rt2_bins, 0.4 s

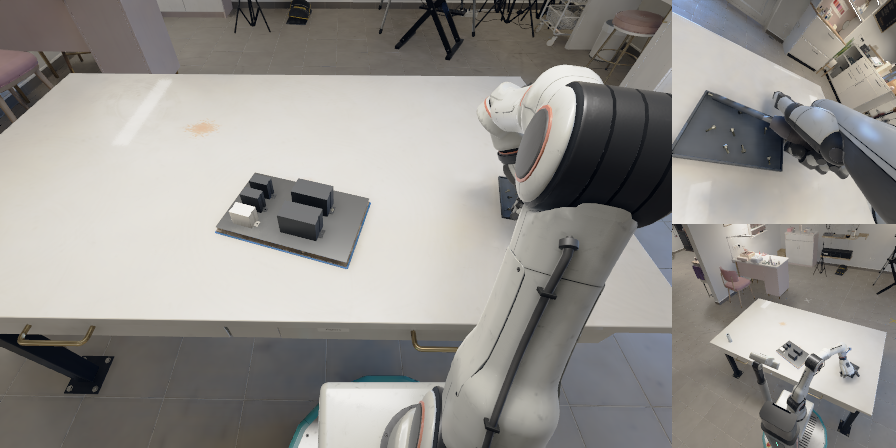R 511 -268 -11, -5 8 -99, -57 -82 -4, 0, tips 93 135 113, 30 48 102, 8 46 83, -16 48 82, -40 56 67. Base. Head 0 50. Camera 19 155 592, 64 0 -77, 0 -100 0

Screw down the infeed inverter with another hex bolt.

0 127 142 134 128 128 128 255 128 128 128 128 128 128 128 128 128 128 128 128 128 128 128 128 128 128 128 128
